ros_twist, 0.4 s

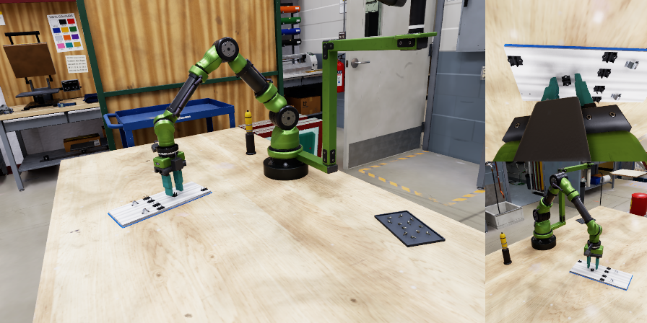R 426 -19 34, 0 0 -100, 89 45 0, 34. Camera 621 1013 473, -38 -86 -33, -90 43 -8

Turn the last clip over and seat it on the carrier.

twist: {linear: {x: 0.000, y: -0.001, z: -0.028}, angular: {x: 0.00, y: 0.00, z: 0.00}}
gripper: {position: 0.034}
